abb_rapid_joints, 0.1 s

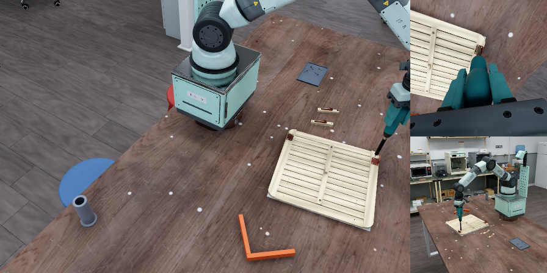R joints -20 50 -16 79 14 53 53, 568 77 200, 1 -1 -100, 78 63 0, 34. Camera 485 -837 903, -37 57 -73, 84 54 0
MoveAbsJ [-20.3,49.6,-15.6,79.4,14.2,52.5,52.6], vmax, fine, tool0;
g_MoveTo 34.3;

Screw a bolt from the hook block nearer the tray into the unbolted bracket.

MoveAbsJ [-20.2,49.9,-15.5,79.6,14.4,52.1,52.3], vmax, fine, tool0;
g_MoveTo 0.0;
